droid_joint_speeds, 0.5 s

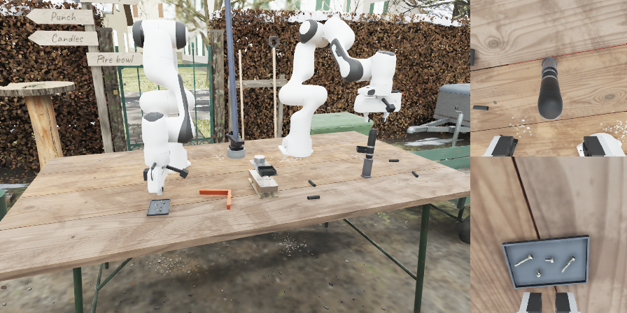R joints -4 12 -6 151 4 17 -89, 477 -443 77, 0 0 -100, 97 -26 0, 12. L joints 24 -26 -45 146 -22 55 -14, 448 513 277, 0 0 -100, -17 -99 0, 60. Camera 1521 -468 575, -90 27 -34, 29 96 0

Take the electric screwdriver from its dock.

[0.00, 0.00, 0.00, 0.00, 0.00, 0.00, 0.00, 0.85, 0.01, 0.08, -0.05, 0.06, 0.01, -0.13, -0.02, 0.25]
